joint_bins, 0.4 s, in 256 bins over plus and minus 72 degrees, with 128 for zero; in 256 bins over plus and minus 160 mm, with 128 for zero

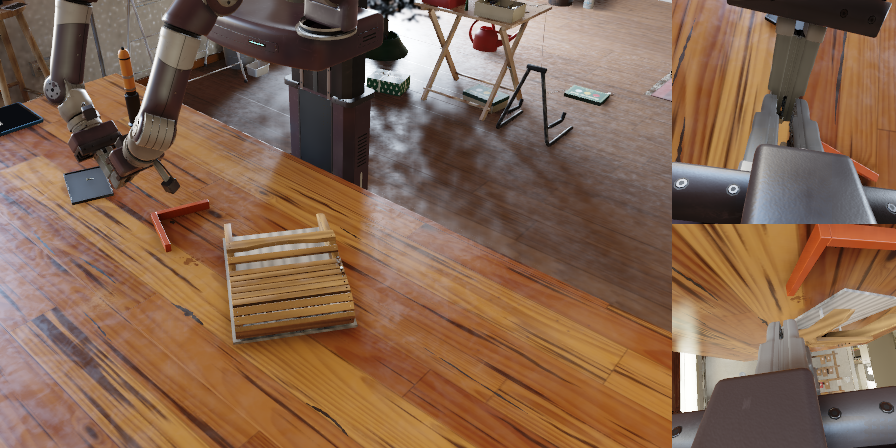R joints -2 59 40 60 72 48 29, 483 -17 120, 1 70 -71, -100 1 -1, 2. L joints -4 50 55 47 68 49 -142, 482 1 140, 0 -70 -71, -100 0 0, 14. Torso joints 833. Base. Camera 1026 1089 825, -60 -55 -58, -67 74 0

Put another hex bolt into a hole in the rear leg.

128 128 128 128 128 128 128 1 128 128 128 128 128 128 128 1 128 128 128 128
